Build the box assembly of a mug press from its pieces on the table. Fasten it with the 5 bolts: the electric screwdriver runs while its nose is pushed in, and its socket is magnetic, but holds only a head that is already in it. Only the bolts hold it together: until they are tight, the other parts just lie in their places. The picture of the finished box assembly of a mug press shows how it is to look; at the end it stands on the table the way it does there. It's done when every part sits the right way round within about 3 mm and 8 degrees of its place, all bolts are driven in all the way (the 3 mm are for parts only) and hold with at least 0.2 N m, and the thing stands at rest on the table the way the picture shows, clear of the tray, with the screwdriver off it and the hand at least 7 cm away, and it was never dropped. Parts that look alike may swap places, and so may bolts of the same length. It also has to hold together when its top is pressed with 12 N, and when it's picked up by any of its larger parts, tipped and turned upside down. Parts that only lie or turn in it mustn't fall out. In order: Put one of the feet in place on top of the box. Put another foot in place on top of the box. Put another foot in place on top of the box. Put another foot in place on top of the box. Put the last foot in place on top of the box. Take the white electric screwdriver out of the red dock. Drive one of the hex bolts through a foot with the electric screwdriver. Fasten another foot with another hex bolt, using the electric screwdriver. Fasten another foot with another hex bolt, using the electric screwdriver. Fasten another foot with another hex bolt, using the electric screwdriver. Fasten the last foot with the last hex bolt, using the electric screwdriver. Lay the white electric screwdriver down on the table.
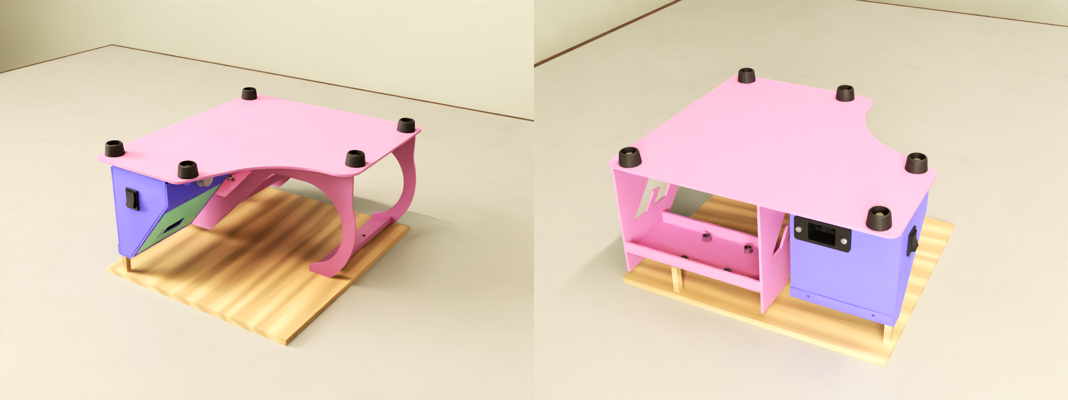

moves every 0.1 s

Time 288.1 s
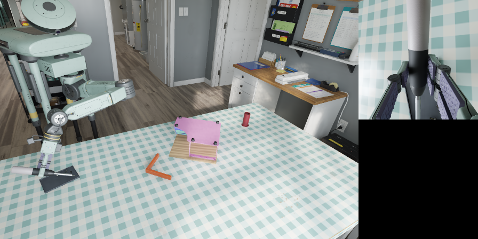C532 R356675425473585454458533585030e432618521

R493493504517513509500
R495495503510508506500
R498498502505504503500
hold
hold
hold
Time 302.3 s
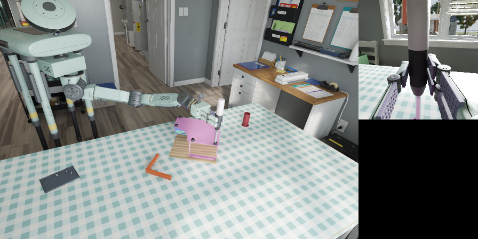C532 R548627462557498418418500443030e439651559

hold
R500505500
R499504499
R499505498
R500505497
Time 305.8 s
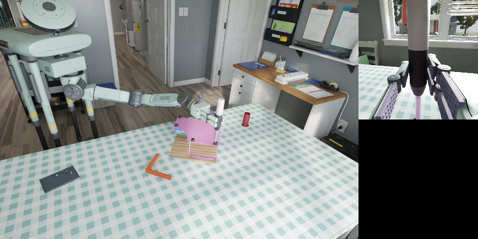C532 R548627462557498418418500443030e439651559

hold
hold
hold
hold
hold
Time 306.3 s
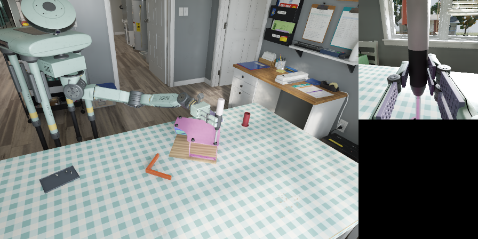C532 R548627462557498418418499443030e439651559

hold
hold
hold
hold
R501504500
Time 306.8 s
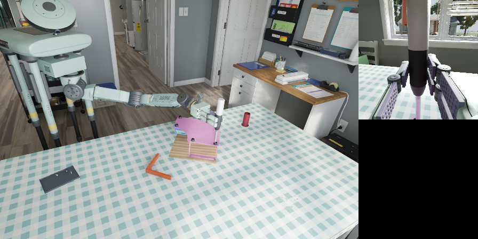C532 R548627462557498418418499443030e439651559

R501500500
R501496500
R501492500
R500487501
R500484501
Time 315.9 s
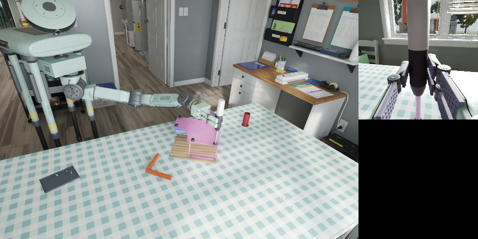C532 R548628462557499418418500443030e439651559

hold
hold
R499500501
hold
R500500500
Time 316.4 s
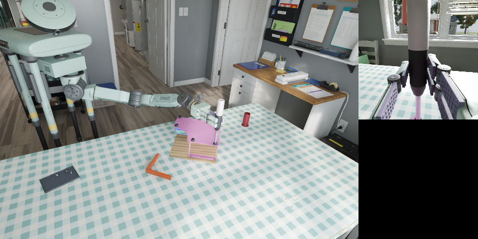C532 R548628463557498418418500443030e439652559

R501500499
R502500499
R502500500
R501500502
R499500502
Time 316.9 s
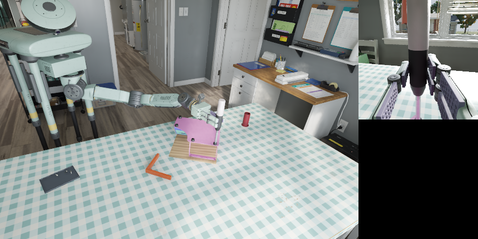C532 R548628462557499418418499443030e439651558

hold
R499500500
hold
R499500499
hold
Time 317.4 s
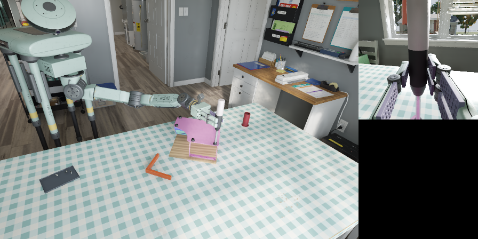C532 R548628462557498418418500443030e439651559

R500501499
R501501500
hold
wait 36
R500502500
R500504500
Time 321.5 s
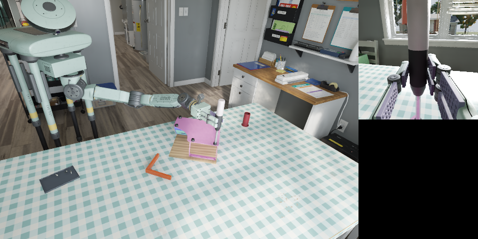C532 R548628462557498418418500443030e439651559

hold
R501504500
R501504500
hold
R500505500
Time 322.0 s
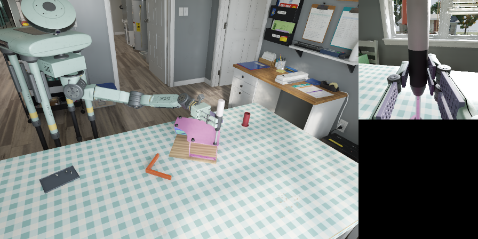C532 R548629462557498418418500443030e439652559

hold
R501505500
R501505500
hold
hold
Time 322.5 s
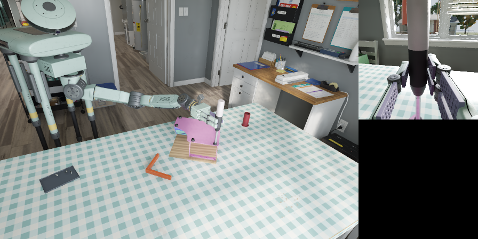C532 R548629463557498418418500443030e438653559

R501505499
hold
hold
hold
hold
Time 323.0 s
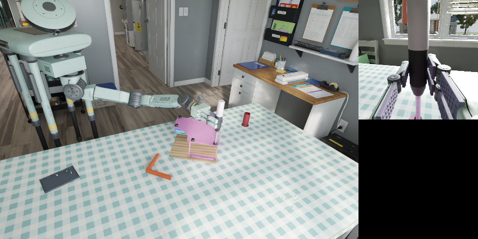C532 R548629462557498418418500443030e438652559

hold
hold
R500505500
hold
hold
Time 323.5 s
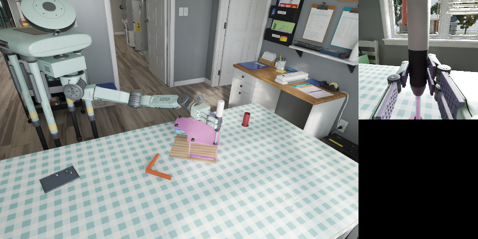C532 R548629463557498418418500443030e438653559

R501505499
hold
R500505499
hold
hold
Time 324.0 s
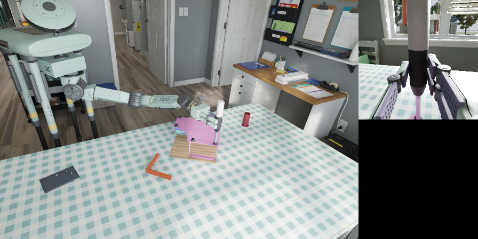C532 R548630462557498418418500443030e438653559

R501506499
hold
hold
hold
hold
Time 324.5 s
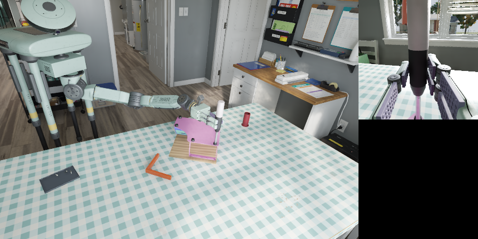C532 R548630462557498418418500443030e438653559

hold
hold
R500506500
hold
hold
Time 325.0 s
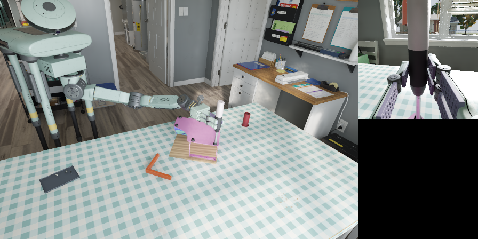C532 R548630463557498418418500443030e438654559

R501505499
hold
hold
R500506499
hold
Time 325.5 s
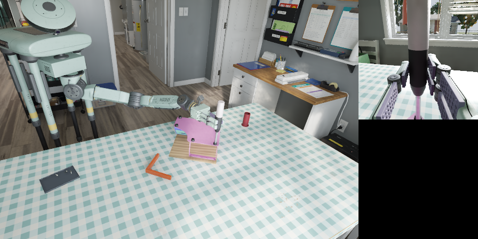C532 R548630462558498419419500442030e438653559

hold
hold
hold
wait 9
R501503499
R501500499
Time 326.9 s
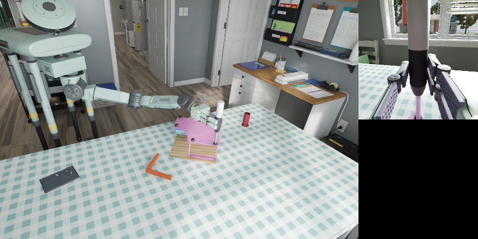C532 R548630462557498418418500443030e438653559

R501496500
R500494500
R500488500
R500480500
R499473501
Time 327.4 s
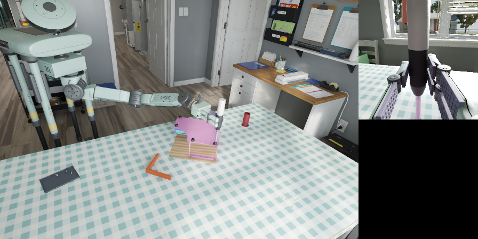C532 R549627462557499418418500443030e439649559

R499479500
R500487500
hold
hold
hold
hold
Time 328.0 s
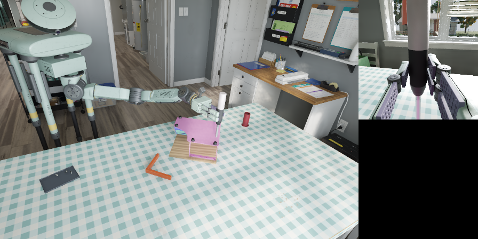C532 R548620462557499418418500443030e440645559

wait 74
R499499499
R494499498
R488499496501500501500e499492515
R479499493503499502500
R471498489504499503500
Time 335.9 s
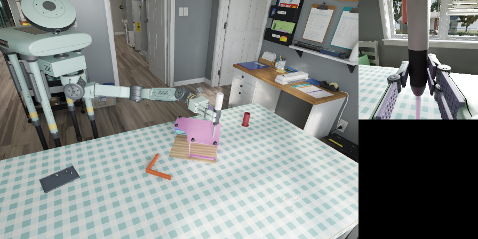C532 R543620461558501419419500442030e439642565

R465500486505500505500e496465529
R461500486505500506500e495468523
R457501486505499506500e495482518
R454502484505499506500
R456499485505499506500
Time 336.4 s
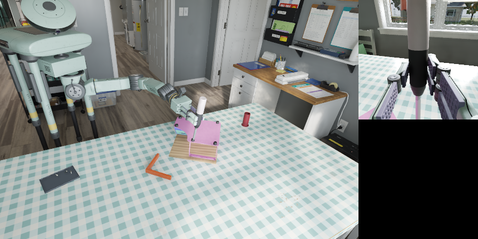C532 R524621454559513420420499440030e437630577

R458500485505499506500
R457499484505498506500e500493499
R456500483505498506500
R454502483506498506500
R455505483506498507500
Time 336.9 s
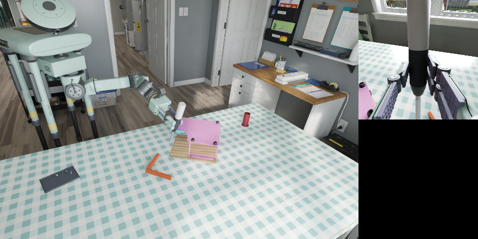C532 R500622447560528425422497437030e437627577

R456508482505498507500e502488488
R456512482505498507500
R455516483505498506500
R456518486505498506500
R456520486505498507500
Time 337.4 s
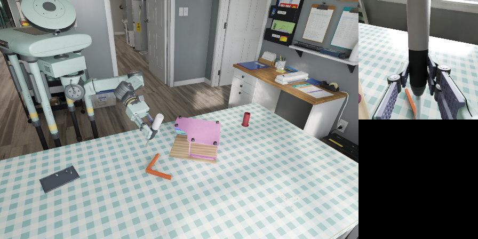C532 R476628439559542431425496434030e438623569

R457519486505497507500
R459518486506497506500
R461517487506497506500e502490474
R459518487505497506500
R458518486505497506500
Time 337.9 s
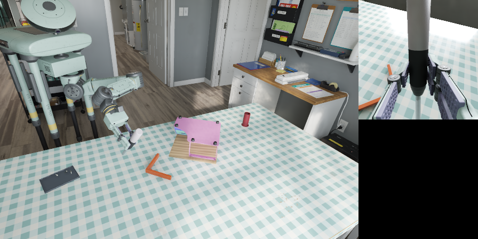C532 R451640433557556440430494429030e439619556

R457519484505497506500
R459519483506497505500
R457520484506497505500
R456520487505496505500
R455521488505496506500
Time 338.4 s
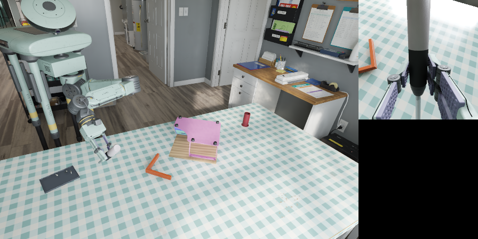C532 R427651425554568450436496424030e437618535

R457520488505497506500
R456520487506497505500
R456519487506496505500
R457517488505496505500
R457518489504497504500
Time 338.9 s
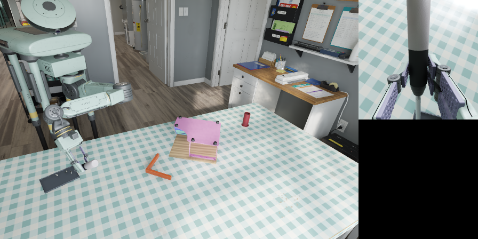C532 R403662419550578462442498419030e429620513

R465515492504498503500
R475511495503498503500
R482508497502498503500
R487506497501499502500
R492502498
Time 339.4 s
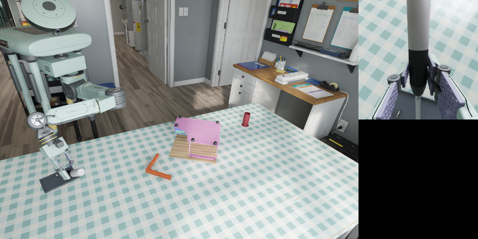C532 R390668417548582468445500417030e423623502

R496500500501500500500
hold
hold
hold
hold
hold
hold
hold
R500499500
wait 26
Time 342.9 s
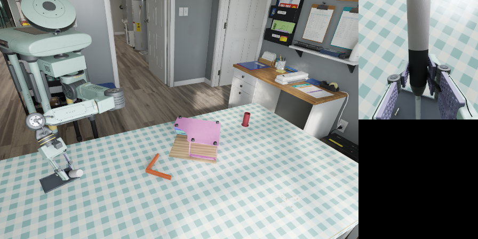C532 R389669417548582469445500417030e422623501

R497500504e500493502
R492502512e500485505
R489503516499500499500e501485505
R490505513
R493506506
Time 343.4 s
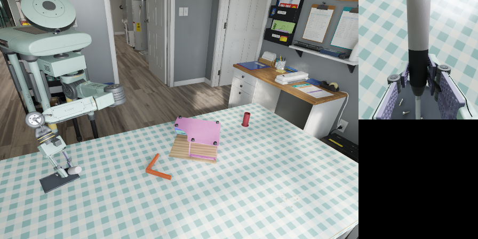C532 R385671422548581468445500417030e423618503

R495506499
R495502494
R495501493
R496500493
R496500492
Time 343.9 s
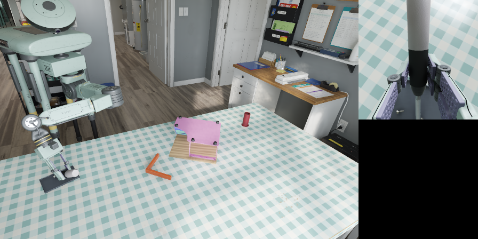C532 R383672419548582469445500417030e421619500

R497498493
R499496495
R500495495500503500500
R499496492501507501500
R495498485502514502500
